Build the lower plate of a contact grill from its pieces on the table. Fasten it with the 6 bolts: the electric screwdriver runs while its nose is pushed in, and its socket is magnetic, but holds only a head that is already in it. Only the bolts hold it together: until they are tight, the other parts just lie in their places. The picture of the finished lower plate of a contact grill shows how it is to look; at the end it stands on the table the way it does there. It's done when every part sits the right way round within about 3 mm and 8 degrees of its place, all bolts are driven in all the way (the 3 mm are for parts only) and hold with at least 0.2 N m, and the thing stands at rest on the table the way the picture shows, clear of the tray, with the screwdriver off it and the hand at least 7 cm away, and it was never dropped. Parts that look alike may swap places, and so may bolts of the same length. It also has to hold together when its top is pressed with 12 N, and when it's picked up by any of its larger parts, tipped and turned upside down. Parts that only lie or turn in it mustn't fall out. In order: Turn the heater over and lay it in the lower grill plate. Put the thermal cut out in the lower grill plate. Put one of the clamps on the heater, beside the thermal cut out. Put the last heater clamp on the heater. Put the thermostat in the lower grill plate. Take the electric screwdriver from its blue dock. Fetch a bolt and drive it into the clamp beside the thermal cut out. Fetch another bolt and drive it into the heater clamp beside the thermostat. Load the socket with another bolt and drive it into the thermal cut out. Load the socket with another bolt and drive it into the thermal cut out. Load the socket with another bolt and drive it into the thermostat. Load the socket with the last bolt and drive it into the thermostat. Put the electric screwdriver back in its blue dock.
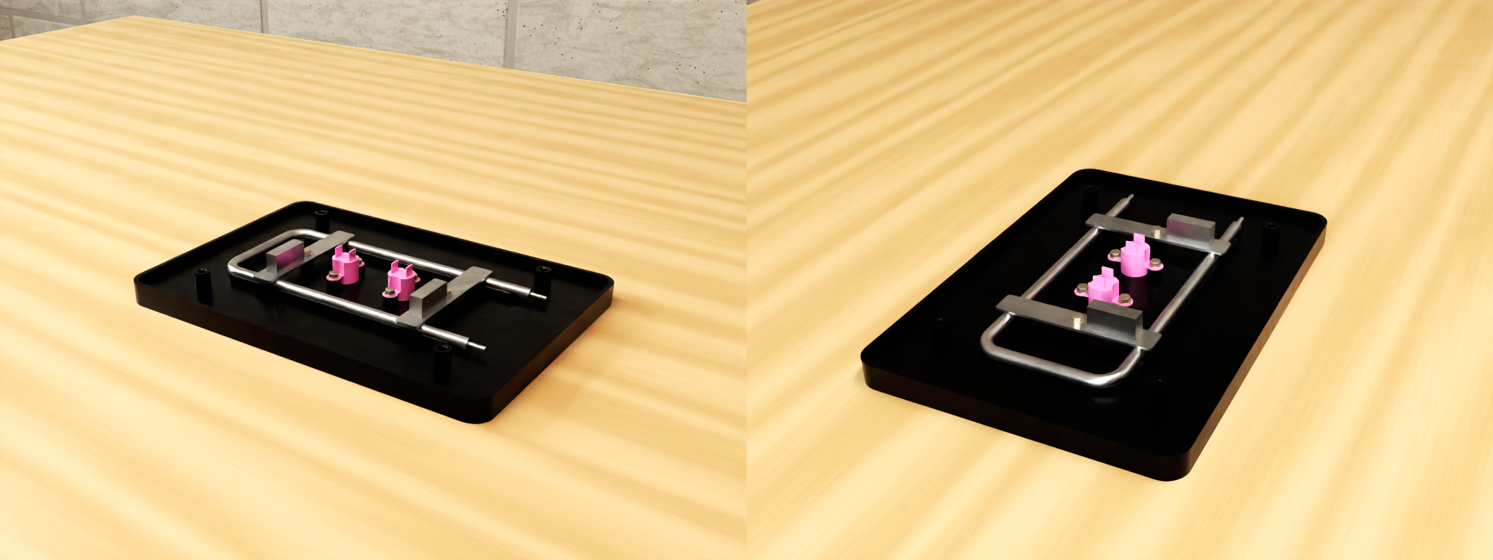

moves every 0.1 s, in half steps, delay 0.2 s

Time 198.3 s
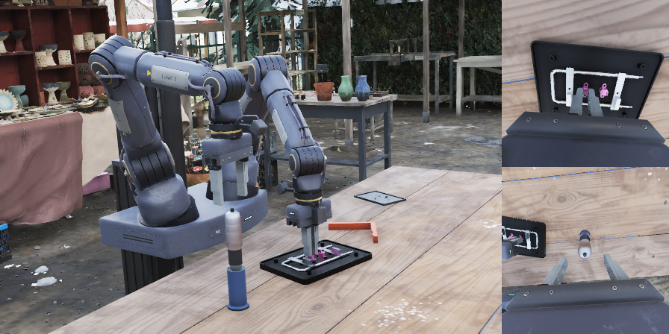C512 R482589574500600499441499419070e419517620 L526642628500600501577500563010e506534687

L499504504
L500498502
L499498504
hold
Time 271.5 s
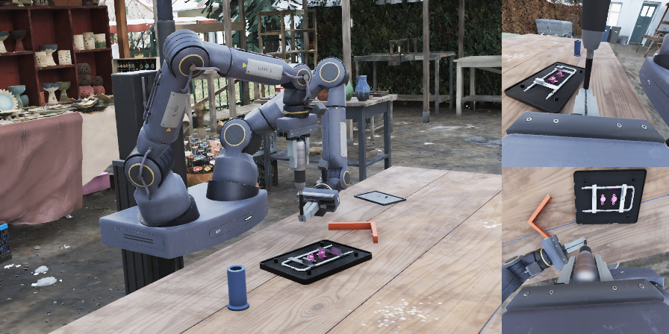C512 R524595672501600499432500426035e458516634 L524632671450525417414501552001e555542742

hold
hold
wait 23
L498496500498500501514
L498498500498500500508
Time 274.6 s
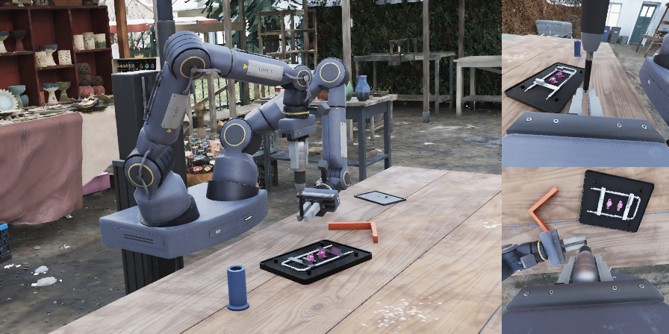C512 R524595672501600499441500420035e458517633 L524632671450525417414501552010e556542742

R498494500 L502498507
R499490498 L507496514
R498486493 L511494521502500499500
R496486485 L517494533507500498500
R495488470 L524494547511498498500
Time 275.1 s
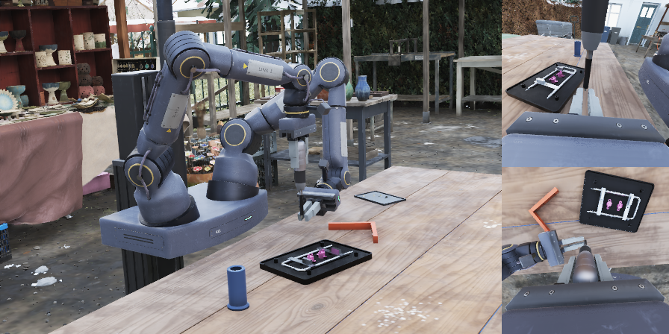C512 R525595671501600499441500420035e458517633 L525631673450524417414501552009e555541743

R493494453 L532498561515498496500
R491502436e479506474 L541502570522498495500
R490508423 L545504577527498492500
R490512413 L548506582531498491500
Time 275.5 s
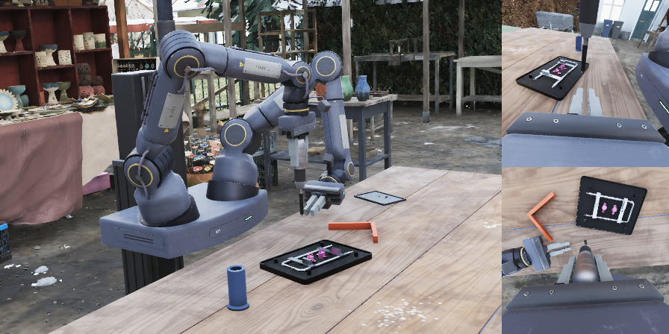C512 R524593665501600499441500420035e455517631 L531631682452532418414499551009e552536748

R489514409 L550508584531496491500e465464508
R490514407 L553508587533496490500
R491516411 L555506587533494490500
R491518420 L555506589533494490500
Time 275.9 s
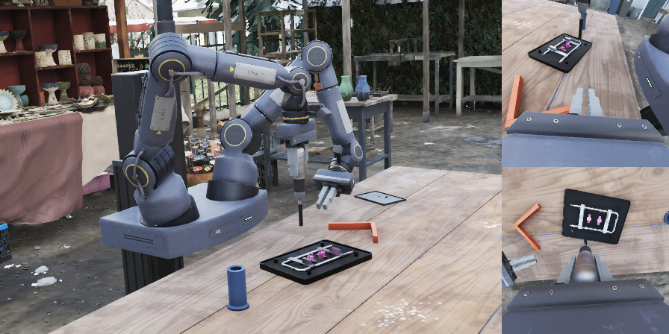C512 R522596645501600499441500420035e447518624 L543632702457554427412493547009e542526753

R493520435 L553506587531494489500
R494522447 L555506589531494489500
R494520464 L555506589531494489500
R496518481 L555506589531492489500
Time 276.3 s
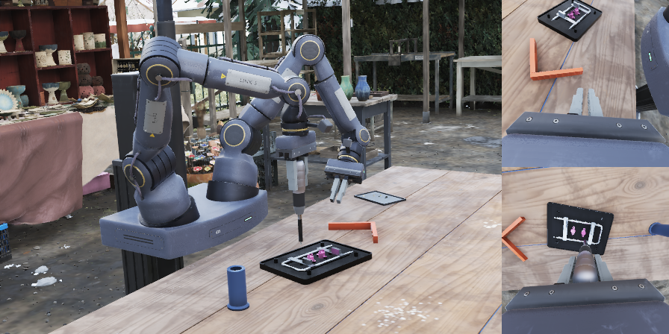C512 R520600630501600499441500420035e445520621 L554634719464571439410490541009e538522754

R498512491 L553506589532492487500
R497508497 L552506591532492487500
L554504591532492487500
R498500501 L556504592532492485500
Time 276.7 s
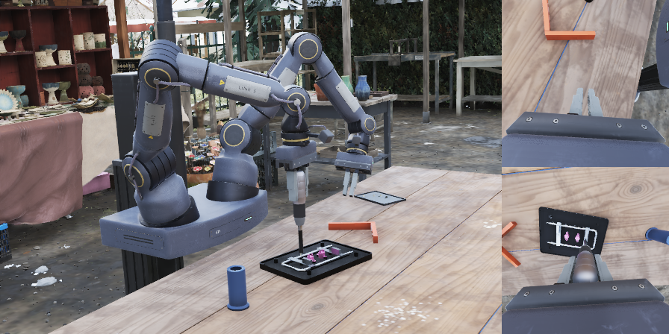C512 R520605624501600499441500420035e445521619 L568635741475587458406489533009e537521755

L554504591530492485500
L554504591530492485500
R498498500 L551506586528490486500
L548508582526490486500e522518485
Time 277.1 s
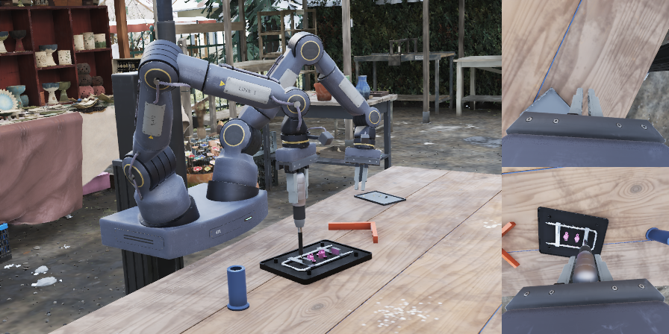C512 R520606624501600499441500420035e445521619 L579636758485596475404492526009e538522754

L541512570524494487500
L534516556519496490500
L522520538512496493500
L511522523508496494500
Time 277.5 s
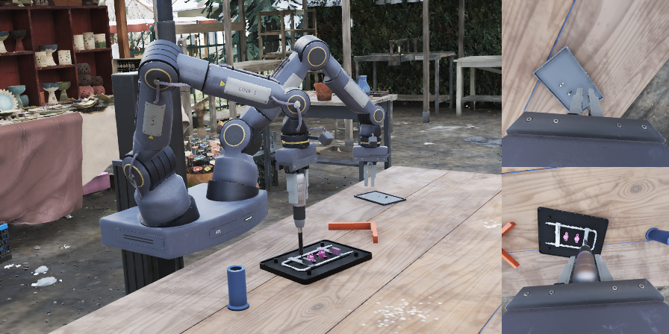C512 R520606624501600499441500420035e445521619 L590638775496600493402497518009e542525752

L503520511
L501516502
L500510500
hold
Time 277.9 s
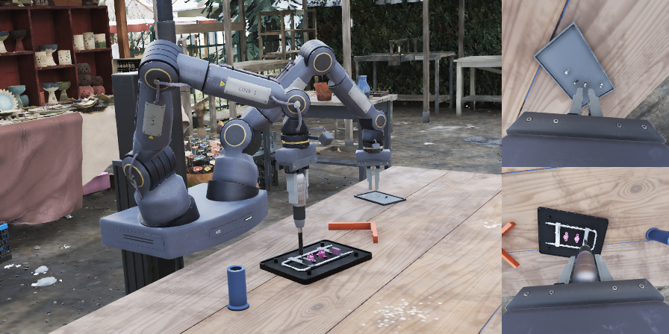C512 R520606624501600499441500420035e445521619 L593643781500600499401500516009e546529751

hold
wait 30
R498500501
R498502501
R498502500
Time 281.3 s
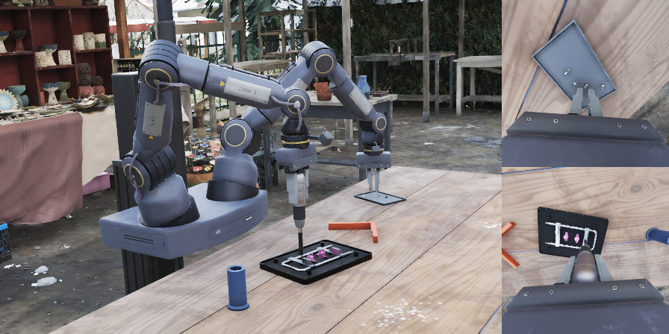C512 R520606624501600499441500420035e445521619 L593644781500600499401500516009e546530752

R496502499
R496504499
R498504500
R498502500
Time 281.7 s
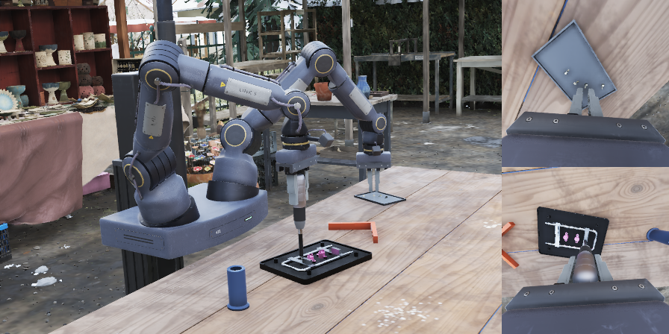C512 R520607624501600499441500420035e445522619 L593644781500600499401500516009e546530752

R498502501
R498502501
R498502501
R498502501
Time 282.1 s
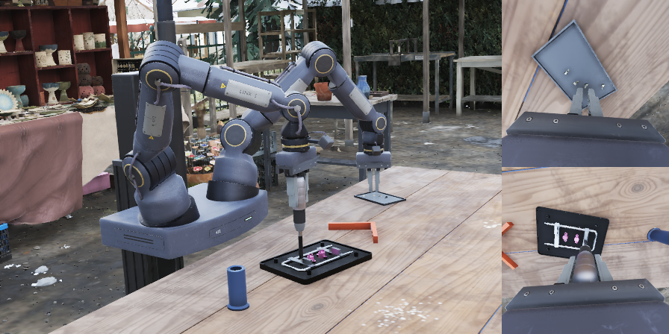C512 R520608624501600499441500420035e446522618 L593644781500600499401500516009e546530752

R498502501
R498502500
R498498500
hold
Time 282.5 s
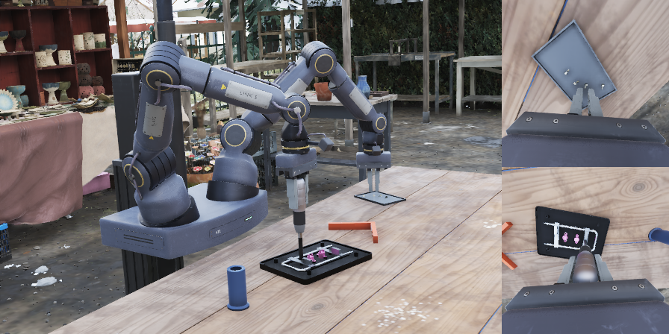C512 R520609625500600499441500420035e446522618 L593644781500600499401500516009e546530752

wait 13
R496498499
hold
R496500499
R498502501500500502500
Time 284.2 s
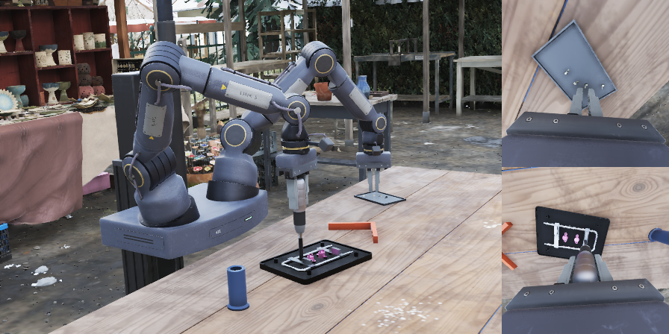C512 R520609625501600499441500420035e446522618 L593644781500600499401500516009e546530752

R498498500500500500500
R496498499500500500500
hold
hold
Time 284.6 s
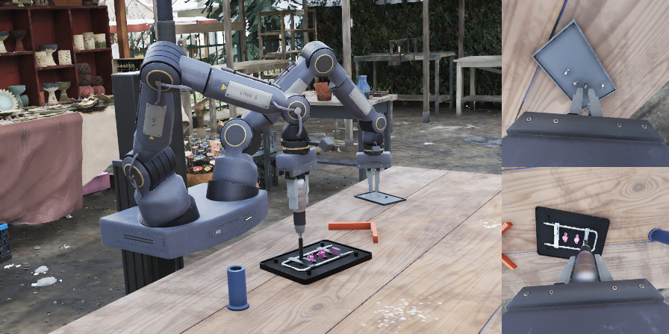C512 R520609625501600499441500420035e446522618 L593644781500600499401500516009e546530752

hold
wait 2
R498498501500500502500
hold
hold
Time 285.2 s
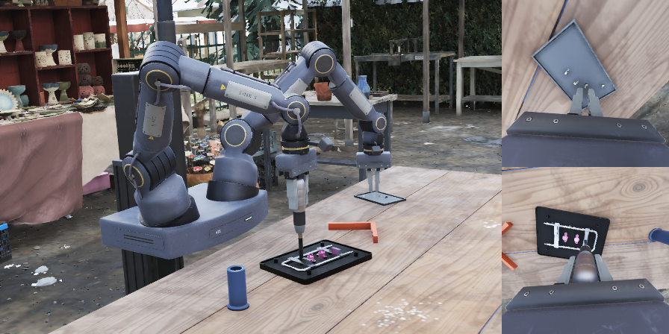C512 R520609625501600499441500420035e446522618 L593644781500600499401500516009e546530752

R496500499
hold
hold
hold
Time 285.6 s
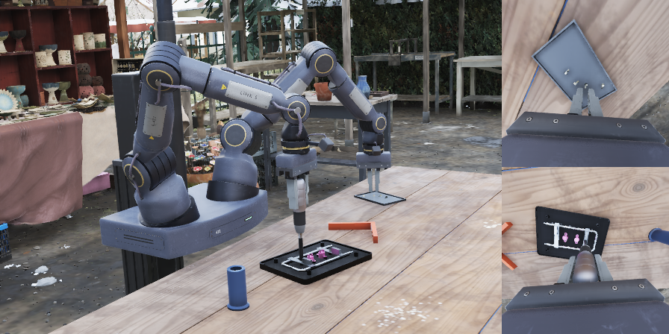C512 R520609625501600499441500420035e446522618 L593644781500600499401500516009e546530752

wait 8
R496504499
R496508499
R496510499
hold
R496506499
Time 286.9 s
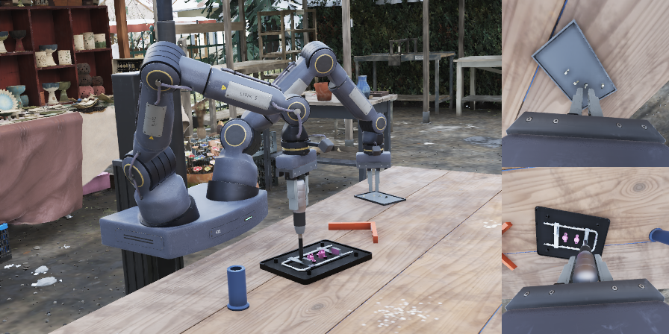C512 R520610625501600499441500420035e446522618 L593644781500600499401500516009e546530751

hold
R496506499
hold
R496506501
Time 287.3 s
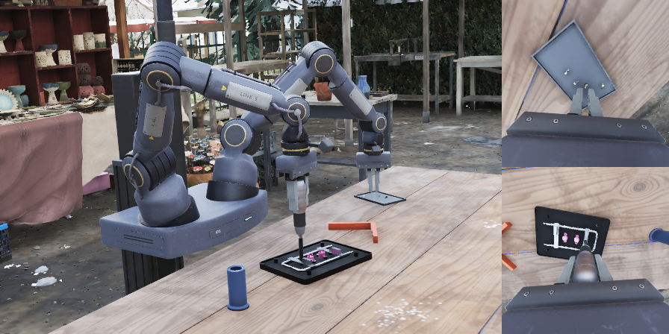C512 R520610625501600499441500420035e446522618 L593644781500600499401500516009e547530751

hold
hold
R496506499
hold
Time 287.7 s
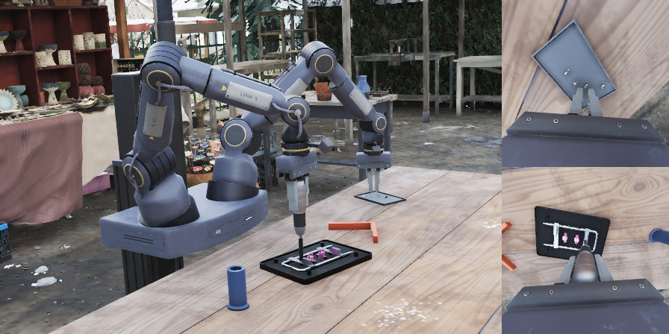C512 R520610625501600499441499420035e446522618 L593644781500600499401500516009e547530751

hold
hold
hold
R496506499
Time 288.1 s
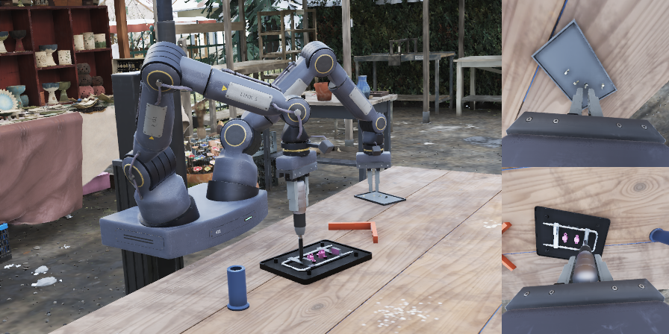C512 R520610625501600499441500420035e446522618 L593644781500600499401500516009e547530751

hold
hold
hold
hold
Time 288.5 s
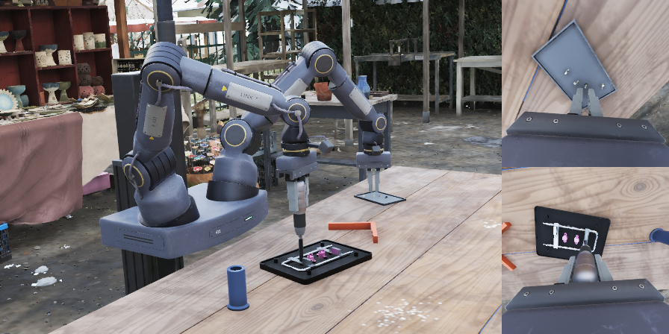C512 R520611625501600499441500420035e447523618 L593644781500600499401500516009e547530751

hold
R496506501
hold
hold
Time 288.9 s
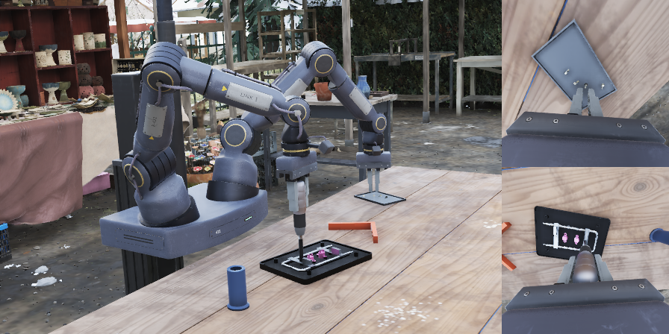C512 R520611625501600499441500420035e447523618 L593644781500600499401500516009e547530751

R496506499
hold
hold
hold
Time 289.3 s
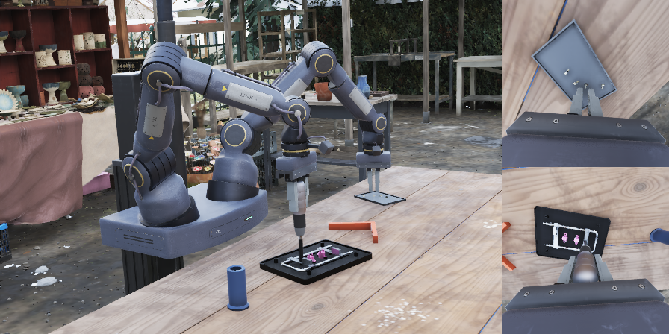C512 R520611625501600499441499420035e447523618 L593644781500600499401500516009e547530751

hold
hold
R496506499
hold
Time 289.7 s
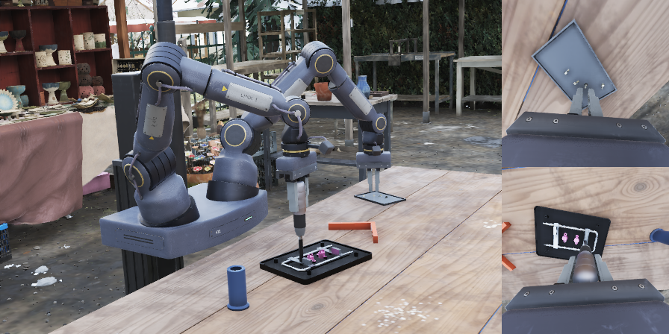C512 R520611625501600499441500419035e447523618 L593644781500600499401500516009e546530751

hold
hold
hold
hold
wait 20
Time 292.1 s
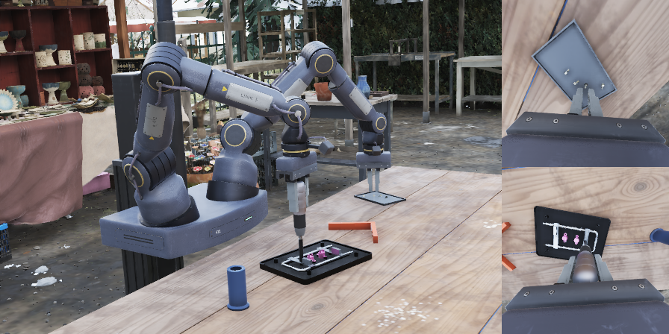C512 R520611625501600499441500420035e447523618 L593644781500600499401500516009e547530751

hold
hold
hold
hold
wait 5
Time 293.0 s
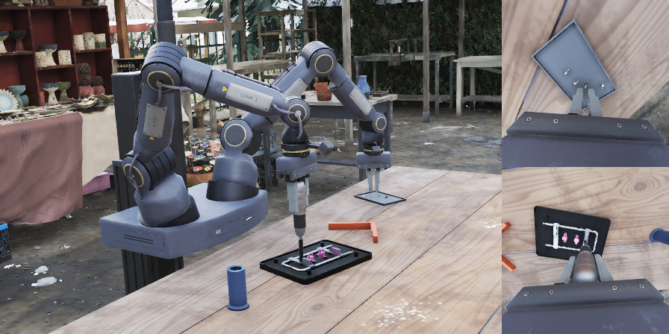C512 R520611625501600499441500420035e447523618 L593644781500600499401500516009e547530751

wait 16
R496504499500498502500 L498500500500502500500
R496500499500496502500 L498502500500504500500
R496498501500494500500 L498506500500506500500
R496496501500494500500 L498506500500508500500
R496492501500492502500 L498508500500508500500
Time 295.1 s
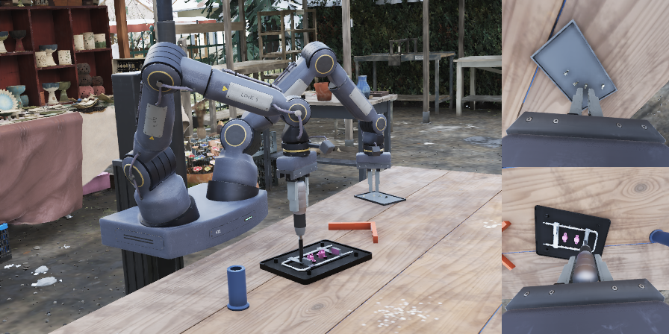C512 R520611625500600499442499418035e447523618 L593645781500600499402500518009e547530752

R496484499500494502500 L500508500500506498500
R498472500 L498508500500504498500
R498464500500502500500 L496506499
R500464500500506500500 L498504500
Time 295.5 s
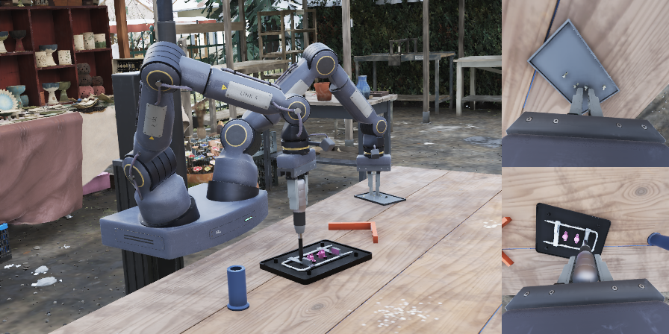C512 R520608625500600499446499416035e446522618 L594647781500600500403500523009e548531752

R498468500500508500500 L498502500
R498476500500508500500 L498502501
R498484500
hold
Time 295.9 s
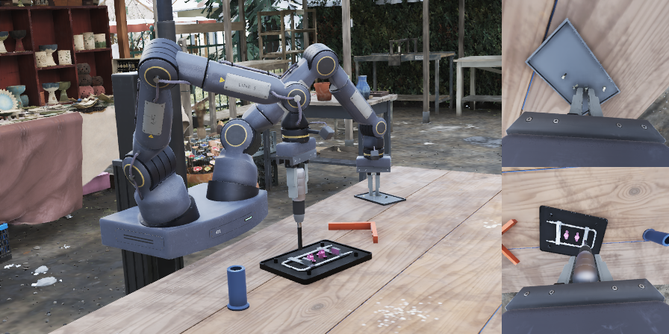C512 R520602625500600499442499418035e445520620 L594648781500600500403500523009e548531752

hold
L498502501500500500491
hold
hold
hold
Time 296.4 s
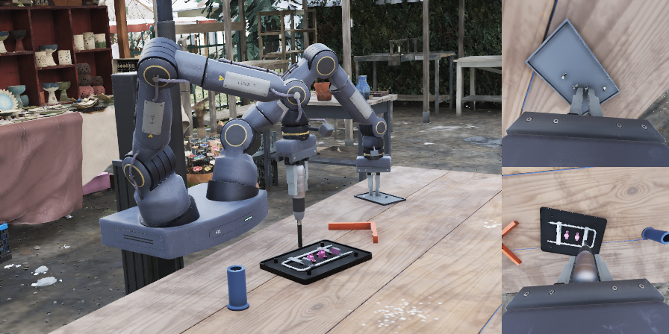C512 R520601624500600499441499419035e444520620 L593648781500600499403500523008e548531752

hold
hold
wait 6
R499496506 L498500500
R499492512 L498496500
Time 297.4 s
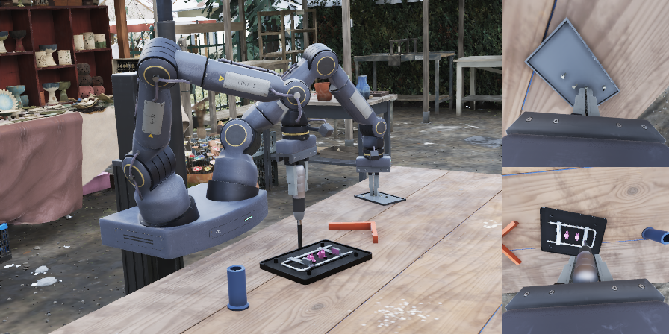C512 R520601624500600499441499419035e444520620 L593648781500600500403500523002e548531752

R500488525 L498490500
R501484539 L498480501
R501478554 L495468497498500501500
R504474569 L492460492
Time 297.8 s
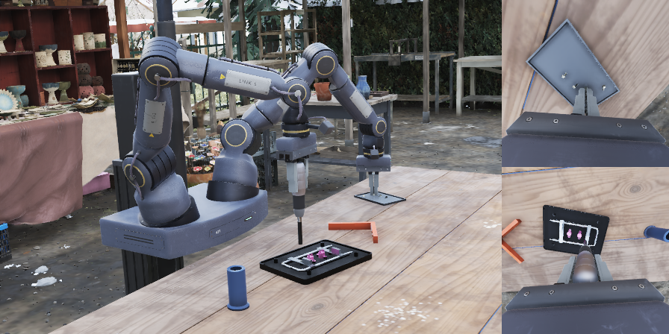C512 R520600628500600499441499419035e445520621 L593647781500600500403500523002e548531752

R506472578 L486460480495502503500
R506470586500500498500 L478462464490504506500
R506468588e522496520 L468470447483504510500
R504468585 L457480432478506513500
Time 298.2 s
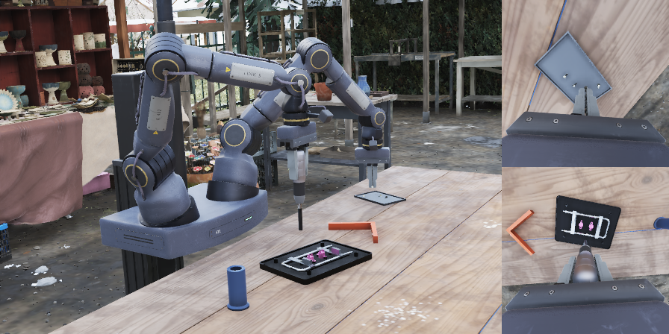C512 R522595643500600499441499419035e447517625 L591639778498600496403499524002e543526752

R507472582 L448490417474508514500
R506478578 L444496410472508514500
R503486564 L442498410470506513500
R502494550 L442496410470506515500
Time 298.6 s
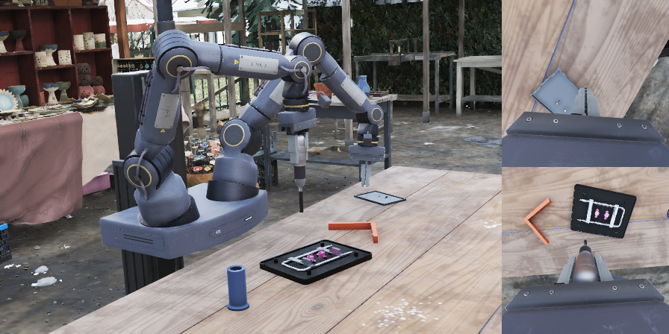C512 R524588664500600499441499419035e453516632 L580636760487597478405494530002e537521753

R500500533 L442494410470508515500
R500506518 L444494410470508513500
R498506508 L444494410470506513500
R497506503 L442494410468506513500
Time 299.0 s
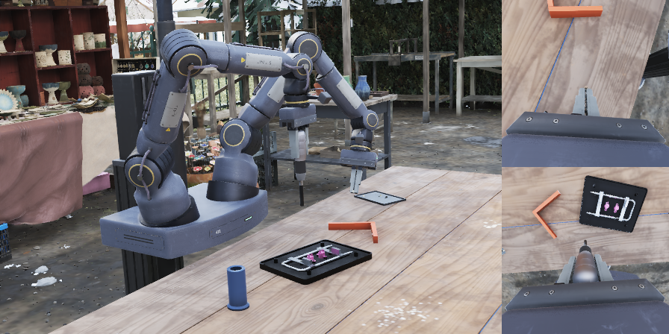C512 R525589672500600499441499419035e457516635 L568635740475588459407491537002e536521755

L442496410468506513500
R496500499 L444496410469506511500
L442494408469506511500
L443492412470504511500
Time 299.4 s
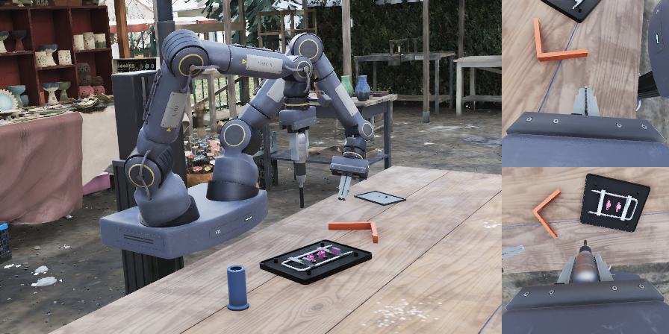C512 R525590672501600499441499419035e457516635 L557635723466575443410491542002e538522755

L443492412469504511500
L443492412469504511500e531528483
L445492415469504511500
L443492412467504510500
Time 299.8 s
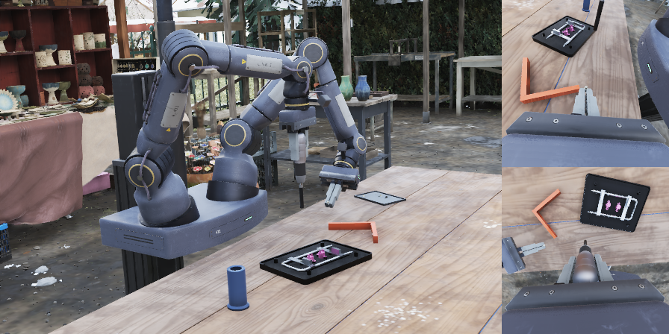C512 R525590672501600499441500419035e457516635 L545633704458557430412494547002e542525754

L446494415469502509500
L449494420471502509500
L451494429478502507500
L461496441483500504500
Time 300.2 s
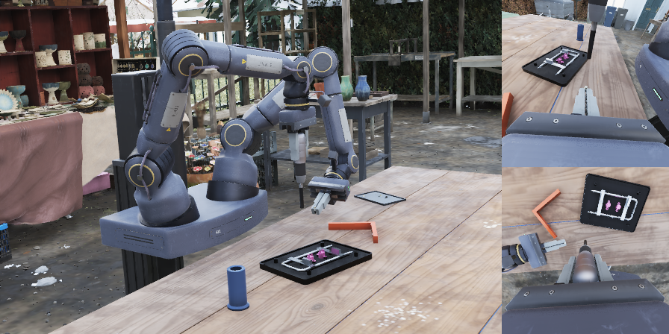C512 R525590672501600499441499419035e457516635 L533632686452536420414498551002e549533749

L470498454489500503500
L477500466493500502500
L485500478
L491500487
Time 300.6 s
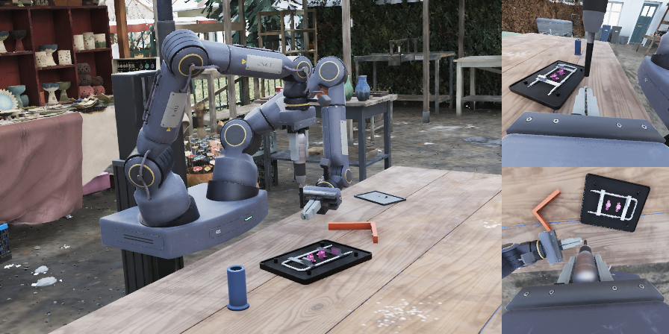C512 R525590672501600499441499419035e457516635 L526632674450525417414500551002e555541745

L495498495
hold
hold
hold
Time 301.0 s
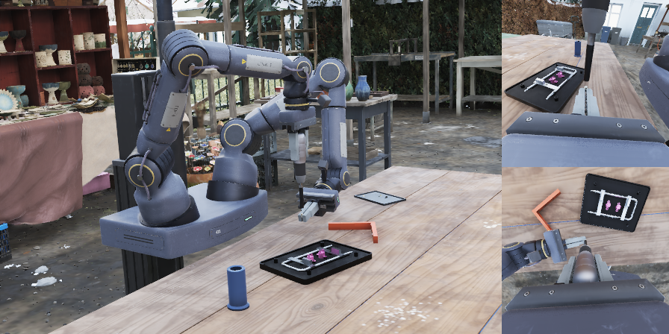C512 R525590672501600499441500419035e457516635 L524632671450524417414500551002e556542743

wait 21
R498498501500502500500
R498502501500514500500
R496506499500530500500
R494508499500538500500
R496508499500542500500
R498506500500540500500
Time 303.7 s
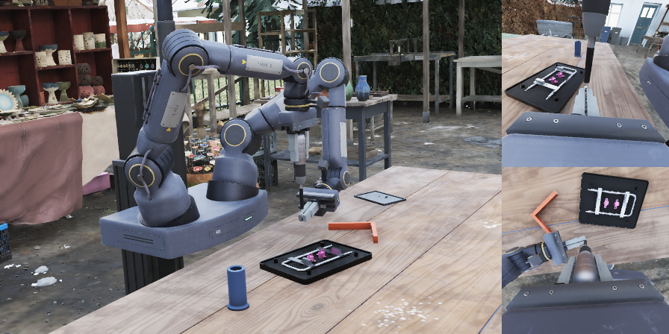C512 R525591672500600499433499426035e457516635 L524632671450524417414500551002e556542743

R498504500500540500500
R498502500500540500500e500500502
R498502500500540498500
R498502500500540498500
